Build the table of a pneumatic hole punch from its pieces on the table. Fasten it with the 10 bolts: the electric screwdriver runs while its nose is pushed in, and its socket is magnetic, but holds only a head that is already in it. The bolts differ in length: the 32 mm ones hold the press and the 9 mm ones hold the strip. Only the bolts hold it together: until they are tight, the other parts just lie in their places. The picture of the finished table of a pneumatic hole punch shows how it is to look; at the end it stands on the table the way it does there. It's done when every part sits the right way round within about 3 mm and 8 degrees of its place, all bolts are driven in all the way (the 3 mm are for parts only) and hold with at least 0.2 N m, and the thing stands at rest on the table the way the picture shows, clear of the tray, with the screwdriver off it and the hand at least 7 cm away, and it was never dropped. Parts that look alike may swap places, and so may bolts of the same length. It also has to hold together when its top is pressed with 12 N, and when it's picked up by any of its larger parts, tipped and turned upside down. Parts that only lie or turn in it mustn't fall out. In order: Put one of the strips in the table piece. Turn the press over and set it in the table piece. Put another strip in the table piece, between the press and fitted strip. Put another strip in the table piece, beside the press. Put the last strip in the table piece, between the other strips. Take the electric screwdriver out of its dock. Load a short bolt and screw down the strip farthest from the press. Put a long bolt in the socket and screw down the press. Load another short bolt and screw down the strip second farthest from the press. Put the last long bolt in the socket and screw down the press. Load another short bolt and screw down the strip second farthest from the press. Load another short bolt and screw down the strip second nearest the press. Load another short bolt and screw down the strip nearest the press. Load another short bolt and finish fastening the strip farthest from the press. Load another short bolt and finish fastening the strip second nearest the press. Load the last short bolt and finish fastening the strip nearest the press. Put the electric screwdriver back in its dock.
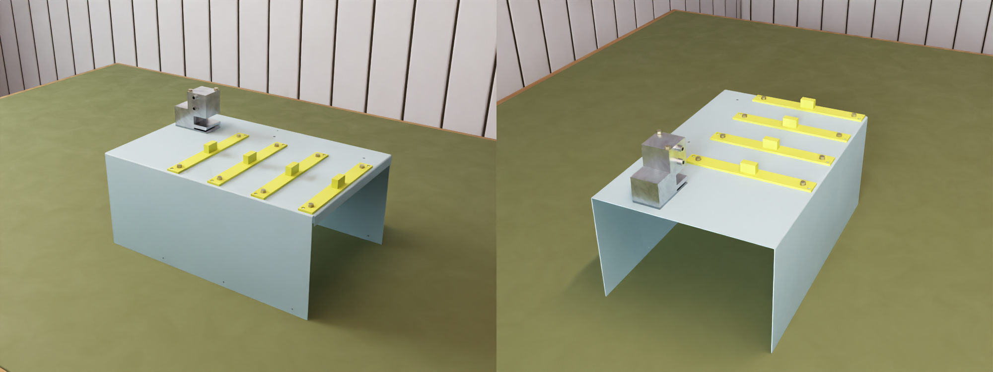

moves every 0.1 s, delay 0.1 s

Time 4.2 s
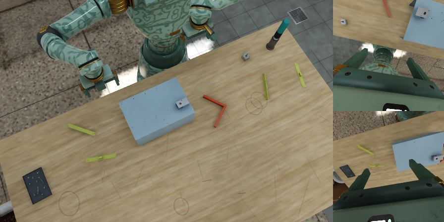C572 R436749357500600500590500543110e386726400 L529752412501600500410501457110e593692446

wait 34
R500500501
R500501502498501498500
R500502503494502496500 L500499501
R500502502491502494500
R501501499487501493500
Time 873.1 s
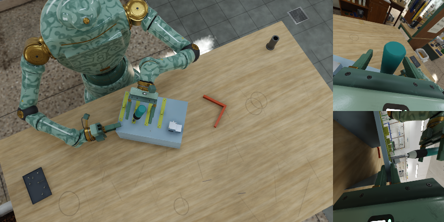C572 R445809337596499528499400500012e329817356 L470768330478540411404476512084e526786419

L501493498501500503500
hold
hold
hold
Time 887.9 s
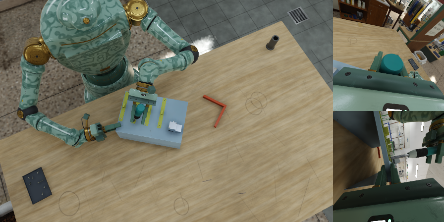C572 R445809337596499528499400500012e329817356 L469765327478537410404475513033e525785417

hold
hold
hold
hold
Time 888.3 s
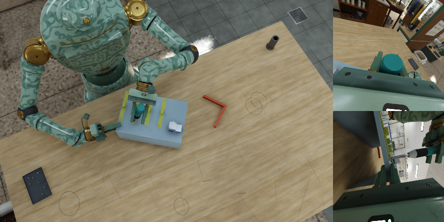C572 R445809337596499528499400500012e329817356 L468765327478538410404475513033e525785417

hold
hold
hold
L500499502
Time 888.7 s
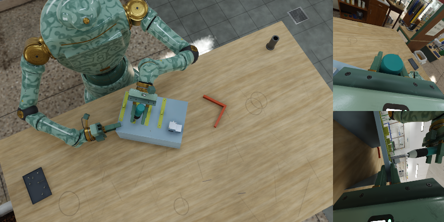C572 R445809337596499528499400500012e329817356 L468765327478538410404475513033e525785417

L501498504497499501500
L501498505496499501500
L501498505497500502500
L501498505497500501500
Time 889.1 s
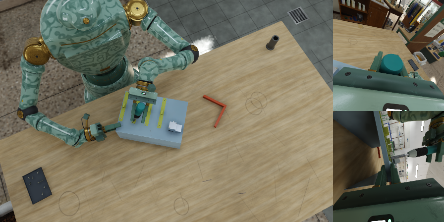C572 R445809337596499528499400500012e329817356 L469765329478534409404475513033e526787418

hold
L501499501
hold
hold
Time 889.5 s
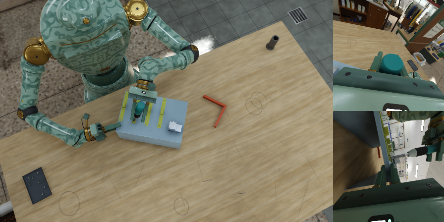C572 R445809337596499529499400500012e329817356 L469765329479533408404475513033e526787419

hold
hold
hold
hold
